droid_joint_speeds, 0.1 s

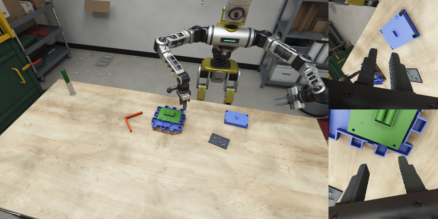R joints 94 48 -109 90 -86 71 104, 487 -252 124, 2 6 -100, -89 -46 -4, 47. L joints 83 40 -75 47 -60 113 133, 493 272 245, -41 -56 -72, 74 25 -62, 21. Torso joints 409. Base. Camera 1384 -214 983, -69 -12 -71, -17 99 0

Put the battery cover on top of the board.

[0.01, -0.25, 0.15, 0.22, 0.00, 0.01, -0.72, 0.62, 0.00, 0.01, 0.01, 0.02, 0.00, 0.00, 0.01, 0.81, 0.000, 0.000, 0.000, 0.00]
